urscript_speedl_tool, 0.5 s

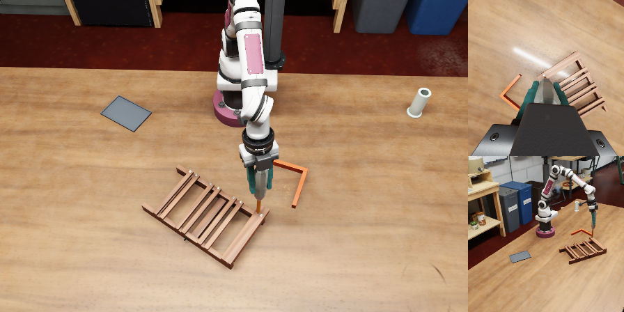R 42 883 490, 5 98 -20, -96 -1 -29, 30. Camera 1084, -2 84 55, 100 3 0

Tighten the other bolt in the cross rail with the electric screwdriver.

speedl(in_tool([0.000, 0.000, 0.007, 0.00, 0.00, 0.00]), a=5)
rq_move(255)
